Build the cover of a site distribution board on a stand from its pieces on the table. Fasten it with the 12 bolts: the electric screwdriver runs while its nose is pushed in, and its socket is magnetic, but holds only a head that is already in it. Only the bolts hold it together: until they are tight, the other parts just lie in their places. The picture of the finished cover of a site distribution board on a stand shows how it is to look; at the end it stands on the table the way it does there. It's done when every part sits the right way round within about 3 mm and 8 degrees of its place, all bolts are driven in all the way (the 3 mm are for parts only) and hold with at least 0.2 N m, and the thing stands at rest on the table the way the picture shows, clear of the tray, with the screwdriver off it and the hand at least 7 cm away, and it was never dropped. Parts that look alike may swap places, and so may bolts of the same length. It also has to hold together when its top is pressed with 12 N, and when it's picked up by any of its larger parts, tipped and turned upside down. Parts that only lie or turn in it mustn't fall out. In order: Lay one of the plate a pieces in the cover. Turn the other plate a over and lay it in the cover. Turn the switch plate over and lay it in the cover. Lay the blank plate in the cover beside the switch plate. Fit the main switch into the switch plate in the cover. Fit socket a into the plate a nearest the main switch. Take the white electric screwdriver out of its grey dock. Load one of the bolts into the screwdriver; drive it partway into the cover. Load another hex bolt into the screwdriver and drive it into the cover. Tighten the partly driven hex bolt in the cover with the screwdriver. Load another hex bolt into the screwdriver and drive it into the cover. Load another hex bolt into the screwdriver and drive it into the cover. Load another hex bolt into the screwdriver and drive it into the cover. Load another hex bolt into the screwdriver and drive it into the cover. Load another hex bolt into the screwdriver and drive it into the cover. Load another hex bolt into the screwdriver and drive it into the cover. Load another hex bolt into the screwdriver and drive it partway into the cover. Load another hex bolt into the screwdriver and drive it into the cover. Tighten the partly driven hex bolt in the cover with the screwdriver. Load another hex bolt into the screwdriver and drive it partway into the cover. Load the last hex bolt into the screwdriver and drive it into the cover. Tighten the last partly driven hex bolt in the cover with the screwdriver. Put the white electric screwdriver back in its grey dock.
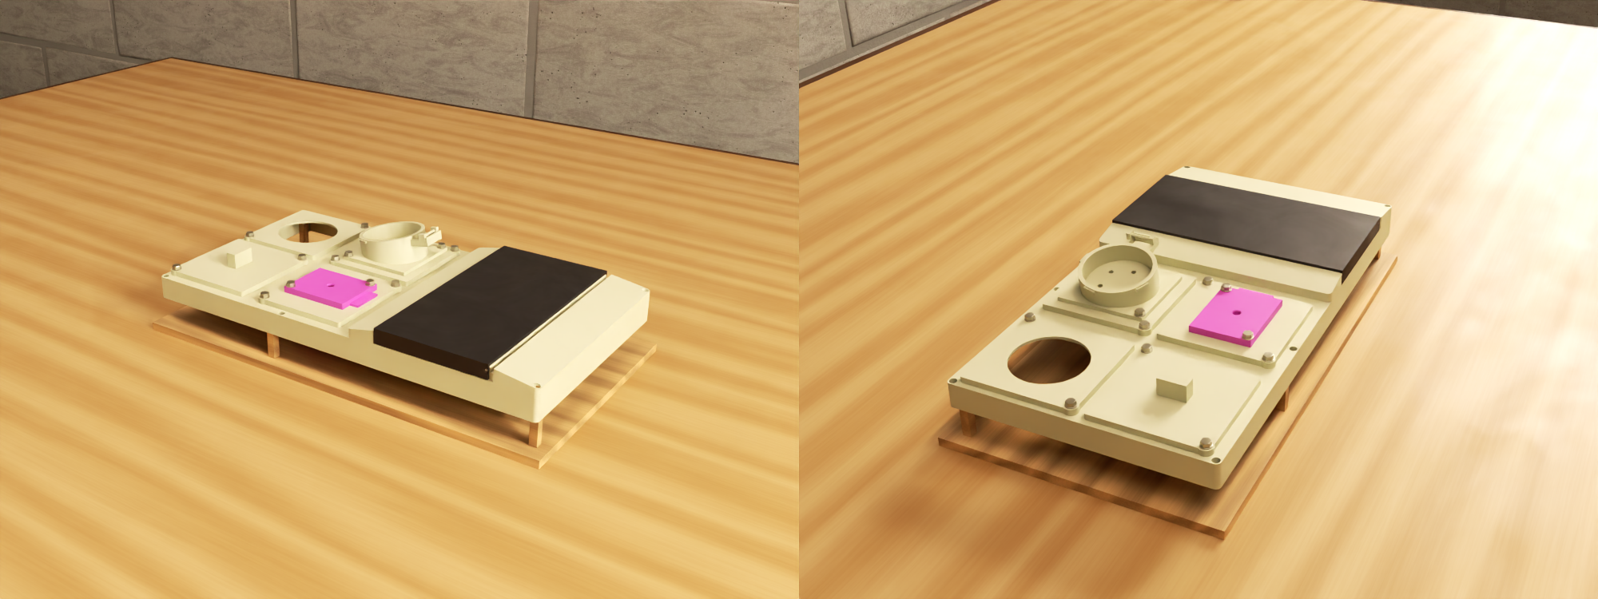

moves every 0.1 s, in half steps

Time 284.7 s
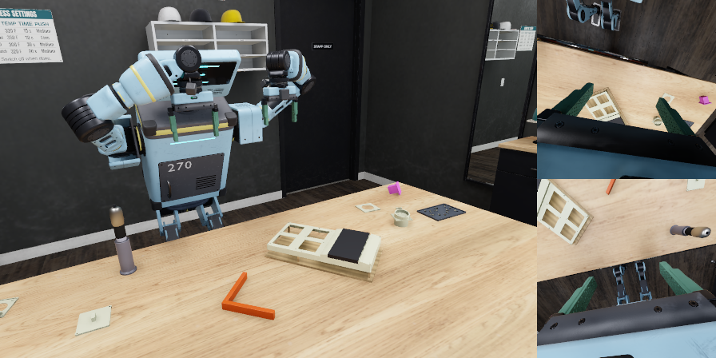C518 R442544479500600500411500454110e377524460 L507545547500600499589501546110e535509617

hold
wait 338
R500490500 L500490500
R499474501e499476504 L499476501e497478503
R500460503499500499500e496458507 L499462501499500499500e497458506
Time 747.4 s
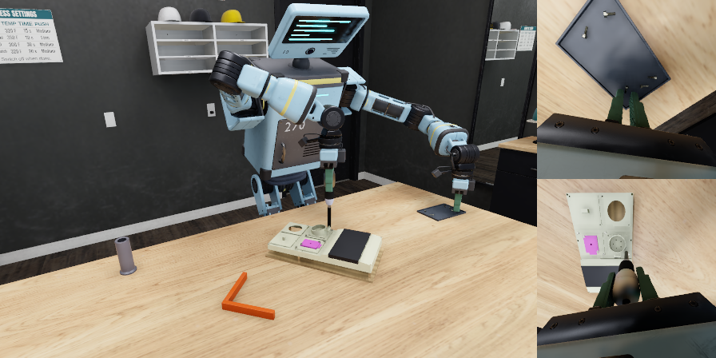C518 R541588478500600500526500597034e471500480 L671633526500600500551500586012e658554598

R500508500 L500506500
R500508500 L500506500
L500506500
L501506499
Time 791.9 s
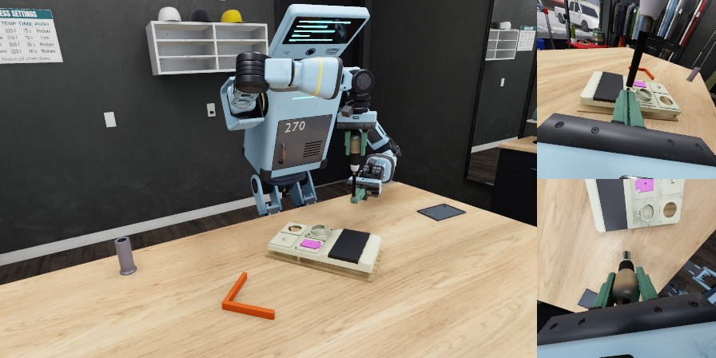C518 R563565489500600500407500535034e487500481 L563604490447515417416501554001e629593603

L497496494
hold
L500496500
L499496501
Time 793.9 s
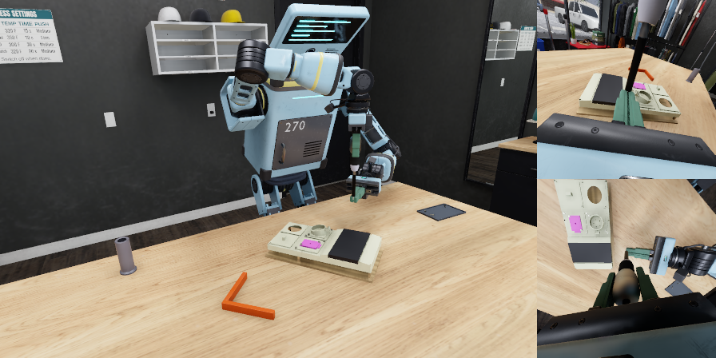C518 R563564489500600501525499597034e487493484 L562602489447515417416501554001e629593602

R500500500 L501500501
hold
hold
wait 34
L500500500500500500514
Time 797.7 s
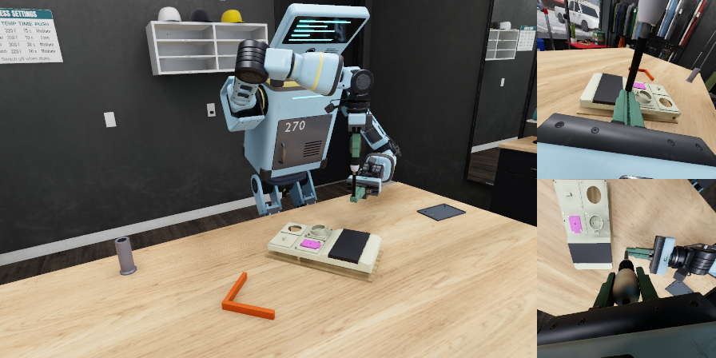C518 R563565489500600501525499597034e487493484 L562602489447515417416501554001e629593602

L500500500500500500507
hold
hold
hold
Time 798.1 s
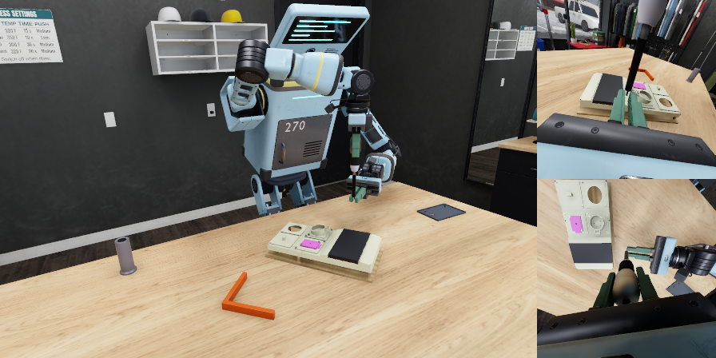C518 R563565489500600500525500597034e487493484 L562602489447515417416501554007e629593602

L507502510
L519502523501500499500
R492494500e490490502 L541506535510498495500
R477486501 L559512542519496491500
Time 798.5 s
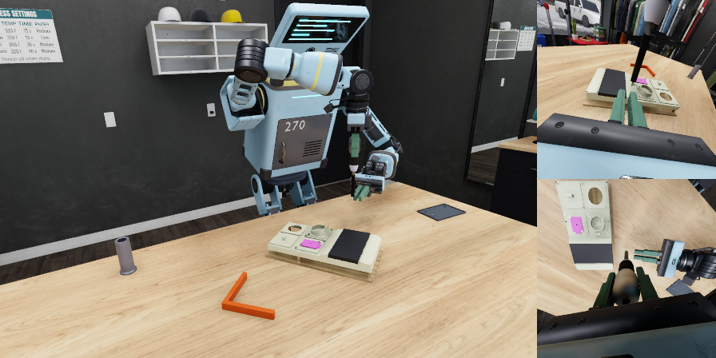C518 R561564489500600500525500597034e487492484 L569603494448520417415500553007e633591607

R456492500 L576516541525496488500
R431516498 L583528540531496488505
R416522496 L588522535532496486500e564446522
R409524498e415506494 L586524539533494485500
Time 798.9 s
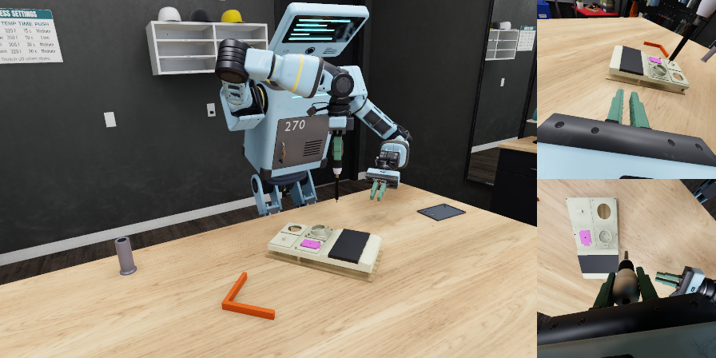C518 R546567488500600500525500597034e474492483 L587609503454544423413497550012e645580614

R408528499 L588526538532494483500e549442518
R411524499 L592520534531494485500
R421532500 L592520531533496485500
R438546502 L585526535533496485500
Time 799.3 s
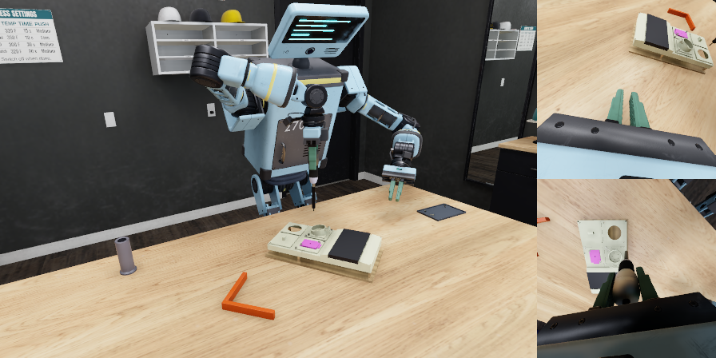C518 R528574488500600500525500597034e456494483 L606613510463566434411496546012e654568617

R462544503 L585516535533494485500
R482542502 L586516537533494485500
R493538502 L588518535533494485500
R499536501 L586522534533494485500
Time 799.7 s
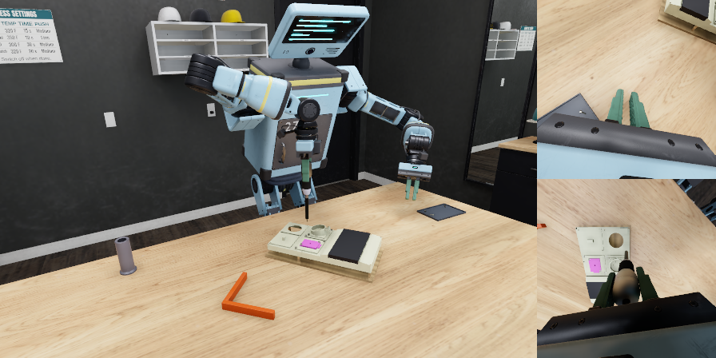C518 R524583489500600500525500597034e453500482 L624617518474583451409495540012e658560619

R500524500 L586522534532496483500
R500512500 L588520538532496483500
L588518541533494485500e510478490
L588516541532494486500
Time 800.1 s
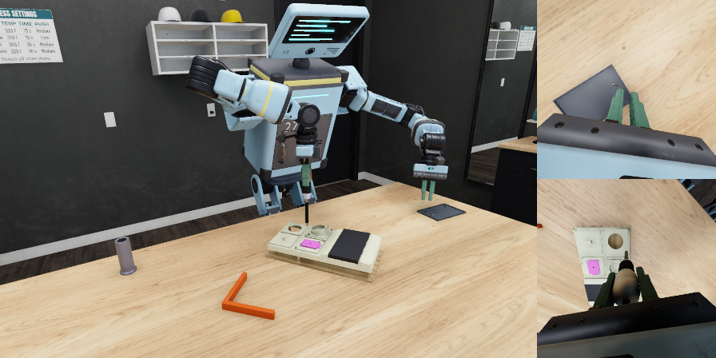C518 R524586489500600500525500597034e454502481 L643621526486595472407497536012e660556617

R501498499 L589516539533494485500
R501500499 L590516538532494483500
L582520533531496485500
L569526532526496486500
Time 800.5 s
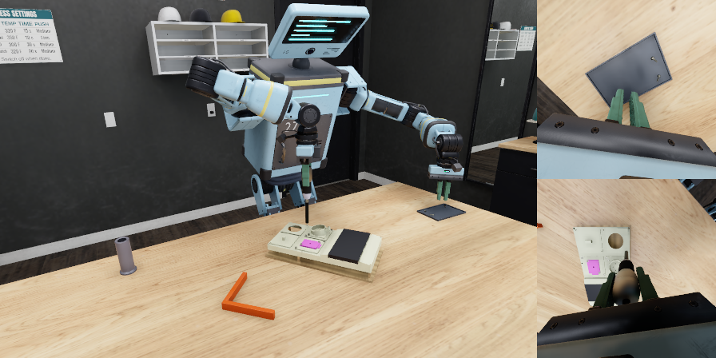C518 R525586489500600500525500597034e454502481 L662626534497600494405499532012e660554613

Re501494501 L546532524517496491500
R501500501 L522534512507498496500
L503528503
R500502500 L499514499
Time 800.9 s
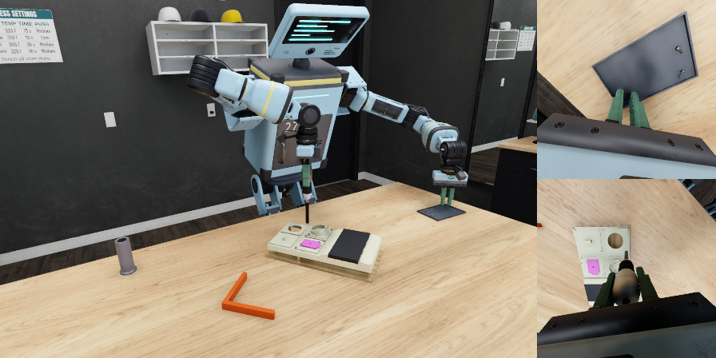C518 R525587489500600500525500597034e454501481 L666632536500600500405500531012e660556611

R499500499 L499504499
R499500499 L500502500
hold
hold
hold
hold
L500500500
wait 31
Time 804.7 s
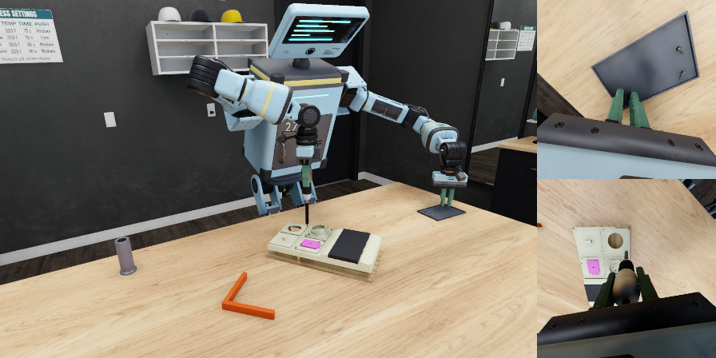C518 R525587488500600500525500597034e454501481 L666632536500600499405500531012e659556611

R499500499 L500504500500502500500
L500506500500504500500
R500502500 L499508499
L499506499
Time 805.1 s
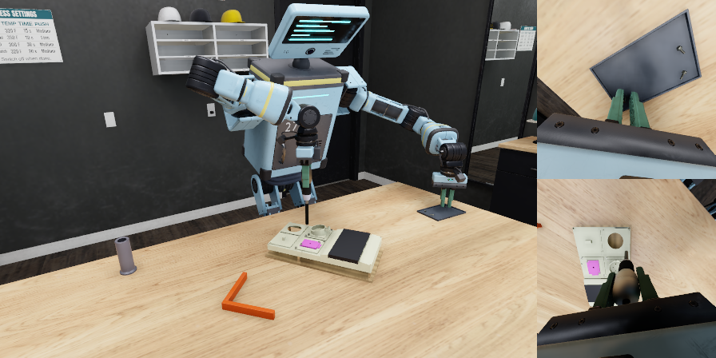C518 R524587488500600500525500597034e454502481 L666633536500600499405500532012e659557610

R500500500 L500506500
L500506500
R500500500 L499506499
L500504500
